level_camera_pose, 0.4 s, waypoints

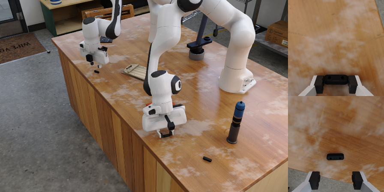R -310 860 1457, 1 100 0, 82 0 -57, 50. L 85 900 899, 12 91 -40, -96 1 -27, 36. Camera 917, -1 60 80, 100 2 0
R423715614501600500582500443050 L521725475512591460404501473036

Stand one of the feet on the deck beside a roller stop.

L521725476519574436404501473050
